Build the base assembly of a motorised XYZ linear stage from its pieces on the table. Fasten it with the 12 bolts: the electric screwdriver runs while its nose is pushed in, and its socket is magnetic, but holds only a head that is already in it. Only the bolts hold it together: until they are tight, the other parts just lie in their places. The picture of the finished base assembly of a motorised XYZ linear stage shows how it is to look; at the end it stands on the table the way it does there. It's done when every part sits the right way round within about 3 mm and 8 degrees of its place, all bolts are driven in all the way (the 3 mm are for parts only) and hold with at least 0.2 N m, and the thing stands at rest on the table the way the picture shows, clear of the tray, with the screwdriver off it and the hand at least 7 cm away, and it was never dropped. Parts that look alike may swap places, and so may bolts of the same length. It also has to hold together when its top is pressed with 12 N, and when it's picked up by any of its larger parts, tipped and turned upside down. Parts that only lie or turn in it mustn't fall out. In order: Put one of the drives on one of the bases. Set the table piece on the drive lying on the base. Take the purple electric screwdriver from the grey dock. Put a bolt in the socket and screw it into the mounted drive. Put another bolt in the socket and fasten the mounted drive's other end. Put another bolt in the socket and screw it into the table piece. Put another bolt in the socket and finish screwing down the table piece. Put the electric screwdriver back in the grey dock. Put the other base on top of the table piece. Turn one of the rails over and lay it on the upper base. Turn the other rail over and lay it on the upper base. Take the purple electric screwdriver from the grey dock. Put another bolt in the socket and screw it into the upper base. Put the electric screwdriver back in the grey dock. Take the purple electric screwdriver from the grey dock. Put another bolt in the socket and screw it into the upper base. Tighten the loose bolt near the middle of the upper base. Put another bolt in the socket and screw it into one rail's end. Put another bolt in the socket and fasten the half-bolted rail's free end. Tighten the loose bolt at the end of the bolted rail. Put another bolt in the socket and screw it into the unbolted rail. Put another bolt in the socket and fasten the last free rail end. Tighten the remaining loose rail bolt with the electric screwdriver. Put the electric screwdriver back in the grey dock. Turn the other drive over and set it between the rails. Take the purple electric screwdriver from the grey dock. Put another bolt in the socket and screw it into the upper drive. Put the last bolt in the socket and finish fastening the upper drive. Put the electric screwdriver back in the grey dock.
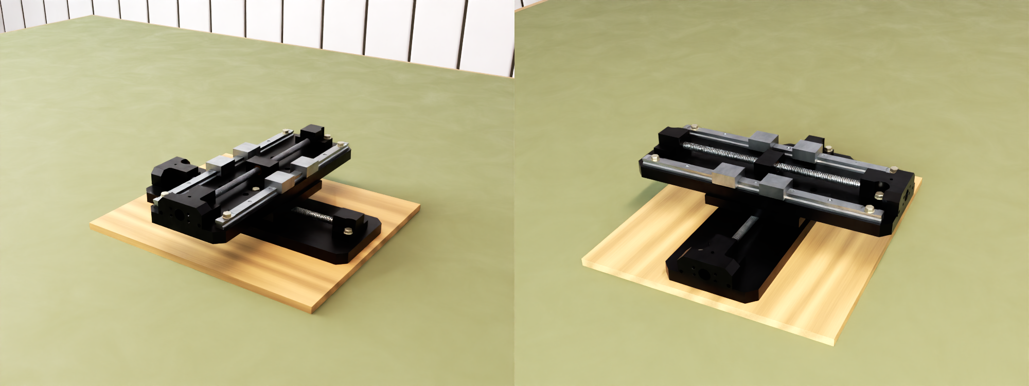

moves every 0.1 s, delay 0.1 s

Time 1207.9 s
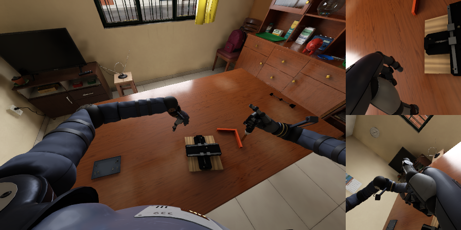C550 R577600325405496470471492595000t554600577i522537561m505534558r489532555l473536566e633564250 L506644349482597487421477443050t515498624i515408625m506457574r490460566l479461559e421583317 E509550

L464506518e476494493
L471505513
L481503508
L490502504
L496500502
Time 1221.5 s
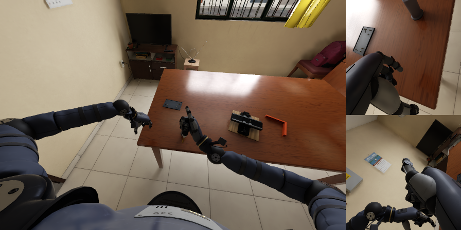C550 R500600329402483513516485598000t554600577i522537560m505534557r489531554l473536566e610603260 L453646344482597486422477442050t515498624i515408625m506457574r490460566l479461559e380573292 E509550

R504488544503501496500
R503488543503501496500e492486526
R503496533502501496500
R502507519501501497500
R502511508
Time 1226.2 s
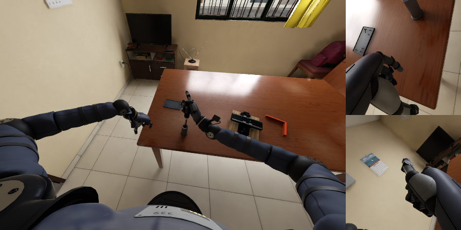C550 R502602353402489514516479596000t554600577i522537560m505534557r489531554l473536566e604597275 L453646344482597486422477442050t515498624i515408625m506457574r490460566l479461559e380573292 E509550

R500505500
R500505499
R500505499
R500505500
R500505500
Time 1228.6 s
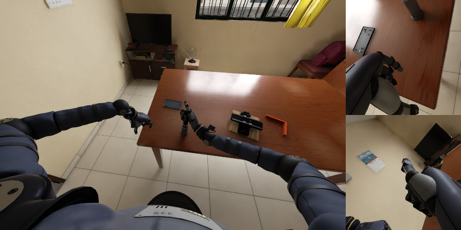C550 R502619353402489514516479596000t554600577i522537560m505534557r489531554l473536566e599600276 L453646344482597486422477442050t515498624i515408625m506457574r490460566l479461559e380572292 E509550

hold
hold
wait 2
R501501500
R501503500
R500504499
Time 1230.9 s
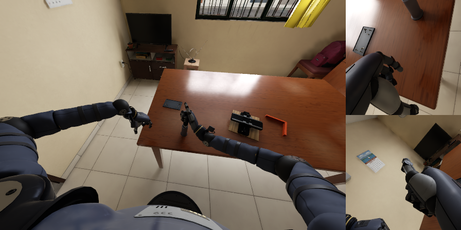C550 R502621353402489514516478596000t554600577i523537560m505534557r489531554l473536565e598601276 L453646344482597486422477442050t515498624i515408625m506457574r490460566l479461559e380572293 E509550

Rt509496502i500521528m500525534r499524532l498515511
Rt507496501i500521523m500527528r499522525l498513509
Ri500512511m500518514r500516513l499509505
R500499500500500500500m500507505l499506502
Rm500501500r500503501l499505501
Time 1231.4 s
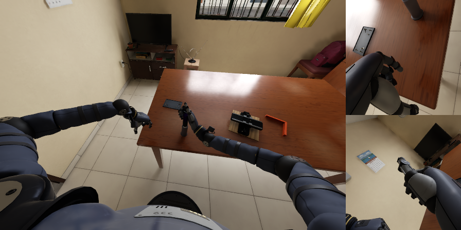C550 R502621353402489514516478596000t563596579i523560591m505562596r488556590l471551578e598601276 L453646344482597486422477442050t515498624i515408625m506457574r490460566l479461559e380572293 E509550

Ri500510509m500510509r499511510l498513508
Ri501519513m500516514r499519514l498513510
Rm500515512l499509508
Ri501511505m500512505r499510505l500504504
Rl500502503
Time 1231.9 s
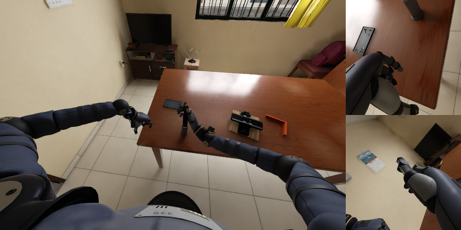C550 R502621353402489514516478596000t564595579i523574602m505575608r487572603l468565588e598601276 L453646344482597486422477442050t515498624i515408625m506457574r490460566l479461559e380572293 E509550

hold
Rr500501500l500501501
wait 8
R501500500
R506499503
R511499507
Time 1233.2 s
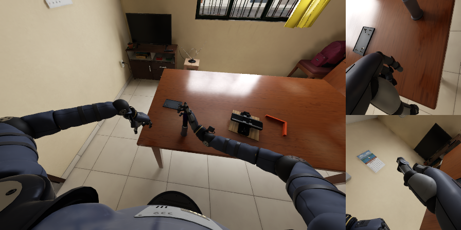C550 R502621353402489514516478596000t564595579i523580605m505584611r486579606l469569591e598601276 L453646344482597486422477442050t515498624i515408625m506457574r490460566l479461559e380572293 E509550

R514499508
R513500507
R509504504498500500500
R506508500496500499500
R504511497495500499500
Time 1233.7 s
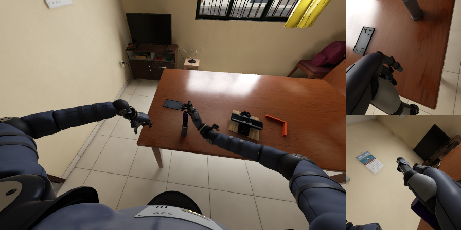C550 R508622357402489514516479597000t564595579i523580605m505584611r486579606l469569591e599599277 L453646344482597486422477442050t515498624i515408625m506457574r490460566l479461559e380572293 E509550

R502512496495500498500
R501512496495499498500
R501511496495499499500
R501511496495500499500
R499510495496500499500
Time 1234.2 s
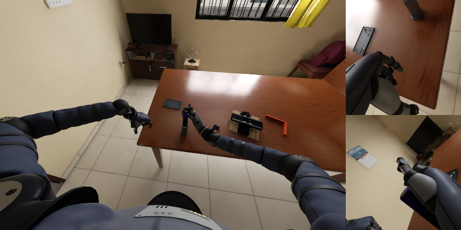C550 R509628355401493514515488598000t564595579i523580605m505584611r486579606l469569591e601599276 L453646344482597486422477442050t515498624i515408625m506457574r490460566l479461559e380572293 E509550

R495505494498500499500
R490501493
R487499492
R488500491
R493500494
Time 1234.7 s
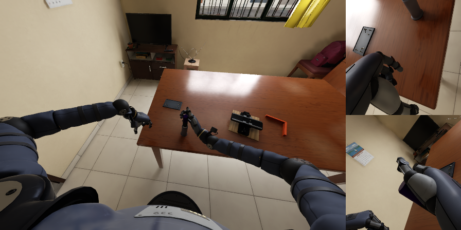C550 R506630352401495514515491599000t564595579i523580605m505584611r486579606l469569591e600601274 L453646344482597486422477442050t515498624i515408625m506457574r490460566l479461559e380572293 E509550

hold
hold
hold
hold
Ri499498499m500497499r500497499l500498499
Ri499479485m500477484r501478484l502483486
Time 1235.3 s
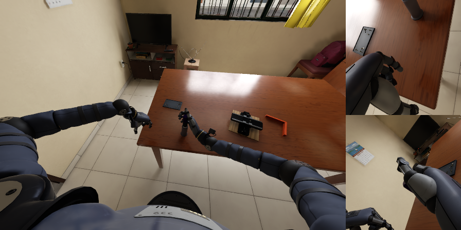C550 R504630350401495514515491599000t564595579i523580605m505584611r486579606l469569591e600602273 L453646344482597486422477442050t515498624i515408625m506457574r490460566l479461559e380572293 E509550

Ri500494496m500494496r501494495l500495496
Rt499501500i500496498m500496498r501496498l500497498
Rt500501500i500497497m500496497r501497497l500498498
Ri500495497m500495496r500495497l501497498
Ri500495496m500494496r500495496l501497497
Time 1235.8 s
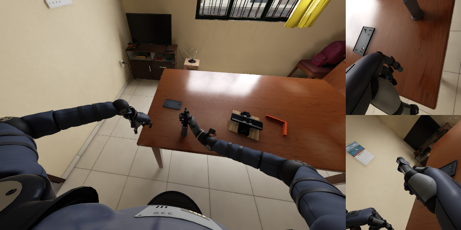C550 R504630350401495514515491599000t565596579i523566596m505568601r488564596l469560586e600602273 L453646344482597486422477442050t515498624i515408625m506457574r490460566l479461559e380572293 E509550

R500501500t499500500i500495496m500495495r500496496l501497497
Rr500496496
hold
Ri499497497m500497497r500498497
Rm500497497r500498497
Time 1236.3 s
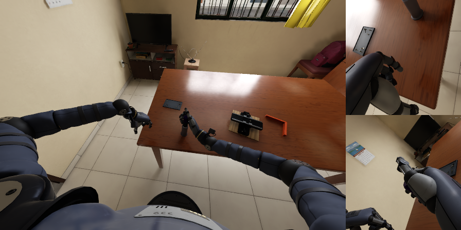C550 R504630350401495514514491599000t565595579i523560591m505562595r488558591l470558585e600602273 L453646344482597486422477442050t515498624i515408625m506457574r490460566l479461559e380572293 E509550

Ri500497497m500497497r500498497
Ri500497497m500497497r500498497
Rm500497497r500498497
Ri500498497m500498497r500498497
Ri500498497m500498497r500498497
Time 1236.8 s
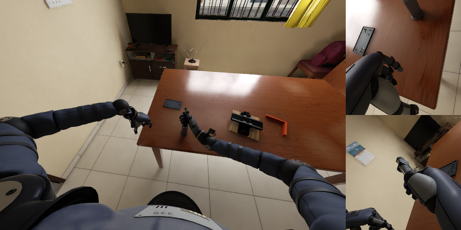C550 R504630350401495514514491599000t565595579i522557588m505557590r488555587l470558585e600602273 L453646344482597486422477442050t515498624i515408625m506457574r490460566l479461559e380572293 E509550

Ri500498497m500498497
Ri500498497m500498497r500498497
Ri500498497m500498497
Rm500498496
Ri501498497r500498497
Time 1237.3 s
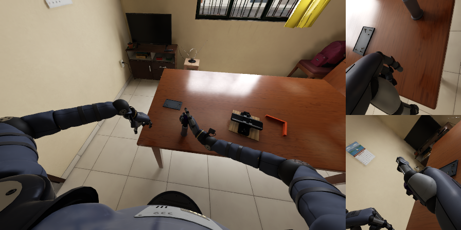C550 R504630350401494514514491599000t565595579i522556587m505555587r488554585l470558584e600602273 L453646344482597486422477442050t515498624i515408625m506457574r490460566l479461559e380572292 E509550

R502497499m500498496
R502492498i500498497
R502481499r500498497e509493498
R502470500i500498497m500498496l500499499
R501464501i500498497
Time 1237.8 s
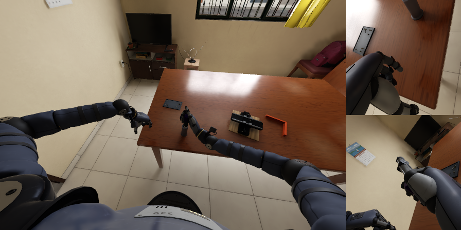C550 R504625350401494514515491599000t565595579i522554586m505553585r488551583l470557583e601601273 L453646344482597486422477442050t515498624i515408625m506457574r490460566l479461559e380572293 E509550

R499464500i500498497r500498497l500499499
R500465500i500498497m500498496l500499499
R500468500
R500475500i500498497r500499497l500499499
R501484500i500498497m500498496r500499497
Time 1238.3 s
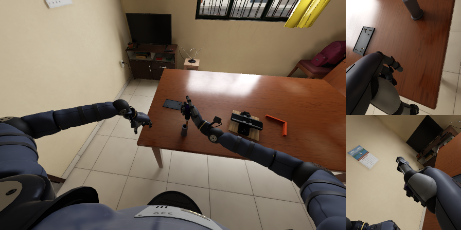C550 R504608350401494514515491599000t565595579i522552585m505550583r488549581l470556582e606599270 L453646344482597486422477442050t515498624i515408625m506457574r490460566l479461559e380572293 E509550

R500492500i500498497r500499497l500499499
R500497500i500498497m500499496r500499497l500499499
Ri500498497m500499496r500499497e501497503
Rm500499496r500499497l500499499
Ri500498496m500499496r500499497l500499499
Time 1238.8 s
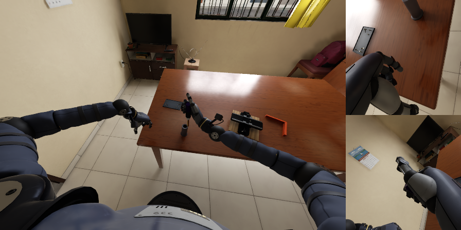C550 R504604350401495515515491598000t566595579i522550584m505548582r488547579l470554581e607598270 L453646344482597486422477442050t515498624i515408625m506457574r490460566l479461559e380572293 E509550

R500499500500500499500m500499496r500499497
Rm500499496r500499497l500499499
Ri500498496m500499496r500499497
Rm500499496l500499499
Rm500499496r500499497l500499499
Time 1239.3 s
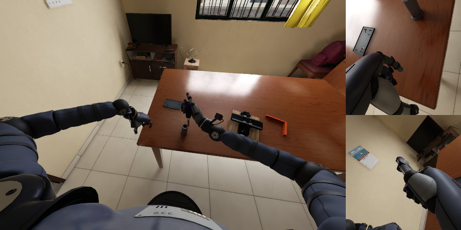C550 R504604350401495515515491599000t566595579i522549584m505547581r488545578l470553580e607598270 L453646344482597486422477442050t515498624i515408625m506457574r490460566l479461559e380572293 E509550

hold
Ri500498496m500499496r500499497l501499499
hold
Rr500499497l500499499
Rm500499495l500499499
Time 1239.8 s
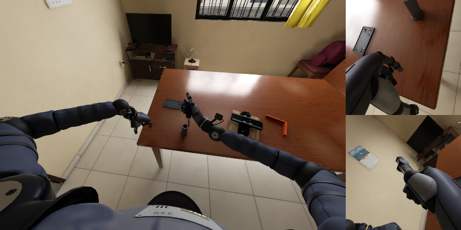C550 R504604350401495515515491599000t566595579i522547583m505546580r488544578l471552578e607598270 L453646344482597486422477442050t515498624i515408625m506457574r490460566l479461559e380572293 E509550

Rr500499496
Ri500499496l500499499
Rl500499499
Ri500499496m500499495r500499496
Rl500499499
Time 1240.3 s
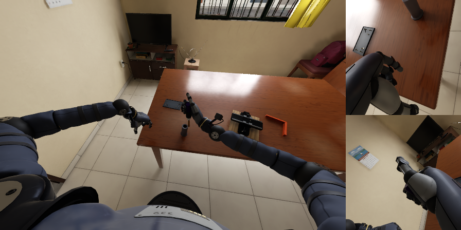C550 R504604350401495515515491599000t566595579i522547583m505545580r488543577l471550577e607598270 L453646344482597486422477442050t515498624i515408625m506457574r490460566l479461559e380572293 E509550

Ri500499496
Ri500499496l500499499
hold
Rl500499499
Ri500499496
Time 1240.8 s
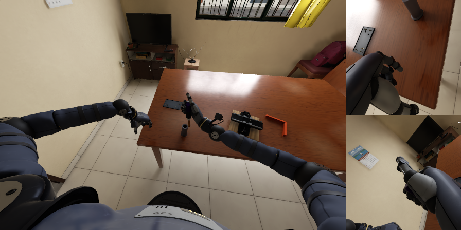C550 R504604350401495515515491599000t566595579i522546582m505544579r488542576l470549577e607598270 L453646344482597486422477442050t515498624i515408625m506457574r490460566l479461559e380572293 E509550

hold
Rm500500495r500500496l501499499
hold
hold
Ri500499495m500500495r500500496l500499499
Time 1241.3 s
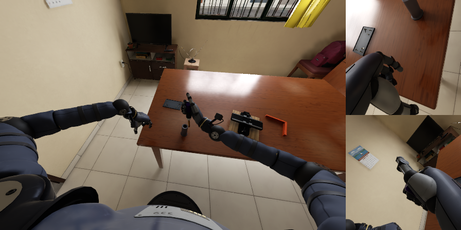C550 R504604350401495515515491599000t566595579i521545582m505543579r488541576l471549576e607598270 L453646344482597486422477442050t515498624i515408625m506457574r490460566l479461559e380572293 E509550

hold
hold
Rm500500495r500500496l500499499
hold
Ri500499495
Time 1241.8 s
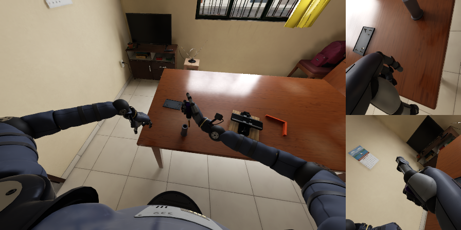C550 R504604350401495515515491599000t566595579i521545582m505543579r488541575l471548576e607598270 L453646344482597486422477442050t515498624i515408625m506457574r490460566l479461559e380572293 E509550

Rr500500496l500499498
hold
Rm500500495
Rr500500496
hold
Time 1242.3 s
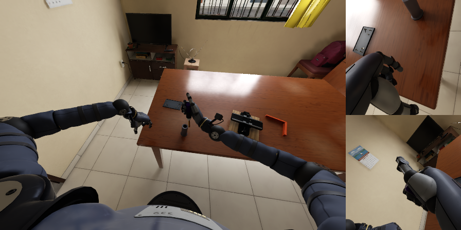C550 R504604350401495515515491599000t566595579i521544581m505543578r488541575l471547575e607598270 L453646344482597486422477442050t515498624i515408625m506457574r490460566l479461559e380572293 E509550

hold
Rr500500496
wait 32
R501500502500500503500
R502500504500500507500
R502500505501500509500
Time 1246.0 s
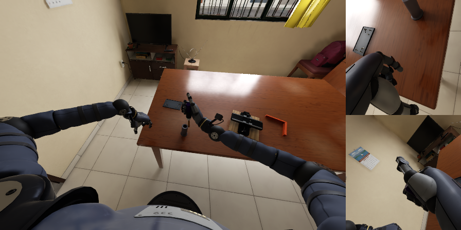C550 R504604351401492515515492598000t566595579i521544581m505542578r488540575l471547575e607598270 L453646344482597486422477442050t515498624i515408625m506457574r490460566l479461559e380572293 E509550

R501502505501500509500
R501503504500500508500
R501503502500500505500i501499495r500500496
R500504500
R500505499
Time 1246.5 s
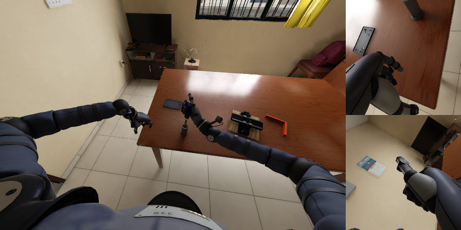C550 R504605353403478514516493598000t566595579i521544581m505542578r488540575l471547575e604598273 L453646344482597486422477442050t515498624i515408625m506457574r490460566l479461559e380572293 E509550

R501506499
R501505500
R500505500
R499505500
R500505500
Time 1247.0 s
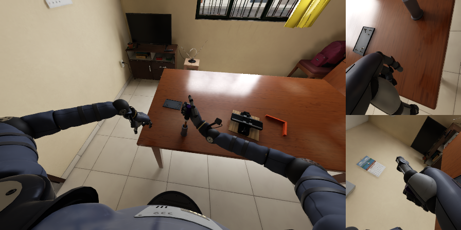C550 R505608353403478514516493598000t566595579i522544581m505542578r488540575l471547575e603599273 L453646344482597486422477442050t515498624i515408625m506457574r490460566l479461559e380572293 E509550

R500504500
hold
hold
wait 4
R500506500
R500517500
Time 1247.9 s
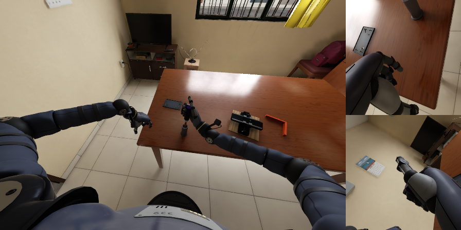C550 R505610353403478514516493598000t566595579i522544581m505542578r488540575l471547575e603599274 L453646344482597486422477442050t515498624i515408625m506457574r490460566l479461559e380572293 E509550

R500523500
R500524500
R500520499r500500496
R500515499
R500509500
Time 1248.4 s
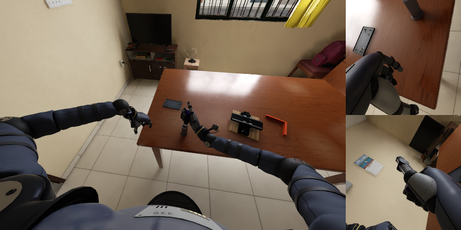C550 R504621353403478514516493599000t566595579i522544581m505542578r488540574l471547575e599602274 L453646344482597486422477442050t515498624i515408625m506457574r490460566l479461559e380572292 E509550

R500503500m500500495
hold
hold
hold
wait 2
R500502500
